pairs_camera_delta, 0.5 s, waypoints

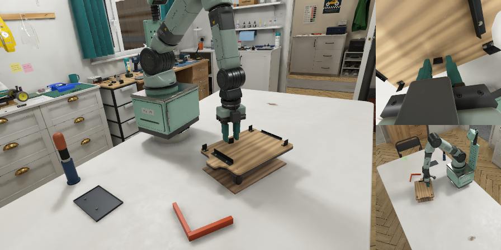R 161 45 856, 8 91 42, -96 18 -22, 32. Camera 517, -8 -91 -41

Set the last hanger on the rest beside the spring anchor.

position x=+1 y=+7 z=+3 rotation rx=+0.0 ry=-0.2 rz=-0.2
